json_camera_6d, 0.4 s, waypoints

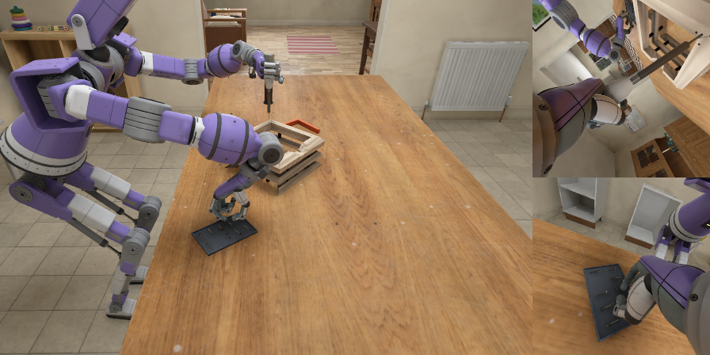R -97 117 923, 2 95 32, -99 -1 11, 3, tips 17 34 106, 18 61 108, 6 43 74, -10 40 66. L 70 -342 1149, 95 22 -22, 31 -56 77, 0, tips 36 -65 102, 20 -37 69, 5 -36 68, -9 -32 64. Base. Camera 638, 1 -83 -56
{"right": {"position": [-0.097, 0.117, 0.923], "rotation": [-0.108, 0.319, -0.942, -0.994, -0.014, 0.110], "gripper": 0.003, "thumb": [0.017, 0.034, 0.106], "index": [0.018, 0.061, 0.108], "middle": [0.006, 0.043, 0.074], "ring": [-0.010, 0.040, 0.066]}, "left": {"position": [0.070, -0.342, 1.149], "rotation": [-0.044, 0.799, 0.600, 0.308, -0.561, 0.769], "gripper": 0.000, "thumb": [0.036, -0.065, 0.102], "index": [0.020, -0.037, 0.069], "middle": [0.005, -0.036, 0.068], "ring": [-0.009, -0.032, 0.064]}, "base": [0.000, 0.000, 0.000]}

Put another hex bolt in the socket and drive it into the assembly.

{"right": {"position": [-0.097, 0.117, 0.923], "rotation": [-0.109, 0.319, -0.942, -0.994, -0.014, 0.110], "gripper": 0.003, "thumb": [0.017, 0.034, 0.106], "index": [0.018, 0.060, 0.107], "middle": [0.006, 0.043, 0.074], "ring": [-0.010, 0.041, 0.066]}, "left": {"position": [0.088, -0.329, 1.137], "rotation": [-0.048, 0.797, 0.602, 0.308, -0.561, 0.768], "gripper": 0.000, "thumb": [0.034, -0.071, 0.099], "index": [0.021, -0.045, 0.057], "middle": [0.005, -0.045, 0.058], "ring": [-0.010, -0.043, 0.051]}, "base": [0.000, 0.000, 0.000]}
